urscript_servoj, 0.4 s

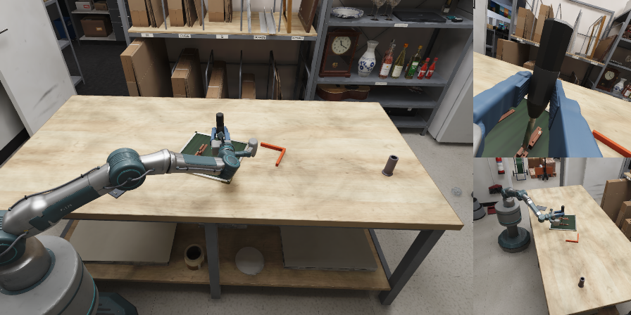R joints 62 67 49 100 71 63, 631 -627 176, 99 12 1, 12 -99 0, 33. Torso joints 11. Base. Camera -473 -708 926, 77 2 -63, 3 -100 1
servoj([1.0793, 1.1635, 0.8489, 1.7516, 1.2411, 1.0941])
rq_move(163)
set_torso([0.011])
set_base([0.000, 0.000, 0.0000])

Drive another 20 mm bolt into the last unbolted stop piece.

servoj([1.0821, 1.1775, 0.8456, 1.7549, 1.2462, 1.0855])
rq_move(253)
set_base([0.000, 0.000, -0.0002])
